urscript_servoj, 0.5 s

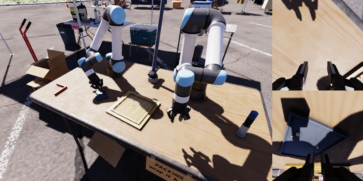R joints -34 -5 150 125 58 57, 388 -327 42, 8 60 -80, -99 13 0, 12. L joints -9 2 118 120 90 -150, 532 360 151, 0 0 -100, 63 -78 0, 40. Camera 1122 430 773, -70 -39 -60, -47 88 -3
servoj([-0.6004, -0.0877, 2.6122, 2.1822, 1.0082, 0.9993]) # right
rq_move(218) # right
servoj([-0.1601, 0.0424, 2.0538, 2.0953, 1.5699, -2.6225]) # left
rq_move(136) # left

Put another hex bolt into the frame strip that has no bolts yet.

servoj([-0.7620, 0.0512, 2.5789, 1.9313, 0.8598, 0.6671]) # right
